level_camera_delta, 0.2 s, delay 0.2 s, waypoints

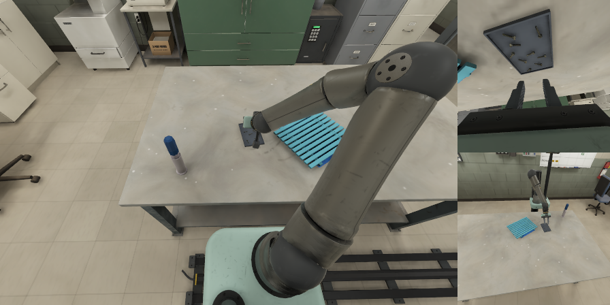R 110 596 584, -5 73 68, -100 -7 0, 33. Base. Camera 672, 0 82 57, 100 0 0

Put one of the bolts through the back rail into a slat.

R492503511476548508485 B500500500
